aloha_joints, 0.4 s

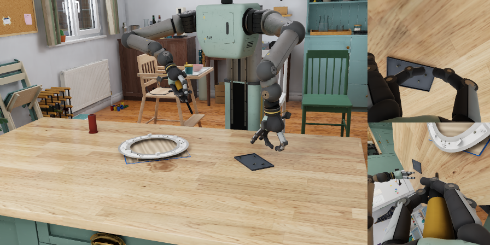R joints 72 45 -91 124 -32 -16 -100, 467 49 208, 25 74 -62, -21 -59 -78, 21, tips 0 -3 143, 23 -7 141, 0 36 147, -23 -10 140. L joints 86 53 -116 57 -70 13 -12, 530 549 57, -11 3 -99, 32 95 -1, 13, tips 0 16 128, 23 -103 129, 0 -14 130, -23 -102 129. Torso joints 756. Base. Camera 1881 1268 622, -72 -63 -28, -65 76 -4
[1.501, 0.926, -2.028, 0.992, -1.214, 0.219, -0.215, 0.10, 0.000, 0.016, 0.128, 0.023, -0.103, 0.129, 0.000, -0.014, 0.130, -0.023, -0.102, 0.129, 1.259, 0.781, -1.586, 2.157, -0.551, -0.287, -1.740, 0.17, 0.000, -0.003, 0.143, 0.023, -0.007, 0.141, 0.000, 0.036, 0.147, -0.023, -0.010, 0.140, 0.756, 0.000, 0.000, 0.000]

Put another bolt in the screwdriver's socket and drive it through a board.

[1.501, 0.929, -2.027, 0.995, -1.213, 0.218, -0.215, 0.10, 0.000, 0.016, 0.128, 0.023, -0.102, 0.129, 0.000, -0.014, 0.130, -0.023, -0.102, 0.129, 1.261, 0.780, -1.586, 2.158, -0.555, -0.289, -1.736, 0.05, 0.000, 0.014, 0.134, 0.023, -0.008, 0.141, 0.000, 0.008, 0.139, -0.023, -0.010, 0.140, 0.756, 0.000, 0.010, -0.115]
